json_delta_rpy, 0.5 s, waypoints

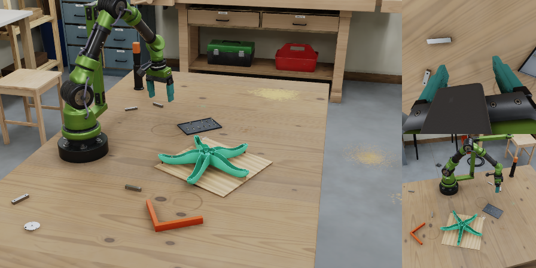R 155 387 75, 4 7 -100, 95 -30 2, 84. Camera 789 -1380 809, -23 87 -44, 97 25 -1

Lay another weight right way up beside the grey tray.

{"arm": {"position": {"x": -48.1, "y": 51.4, "z": -30.7}, "rotation": {"roll": -4.1, "pitch": 2.3, "yaw": -4.1}}}
